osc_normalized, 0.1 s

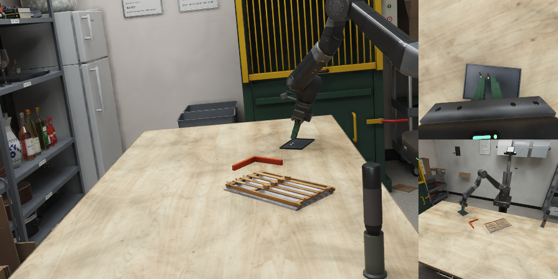R 502 -488 800, 33 -9 -94, -28 -96 -1, 11. Base. Camera 612 1558 1312, 11 -97 -24, -99 -9 -11

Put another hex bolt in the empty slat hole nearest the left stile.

[0.005, -0.005, -0.019, 0.000, 0.000, 0.000, 0.80, 0.000, 0.000, 0.000]
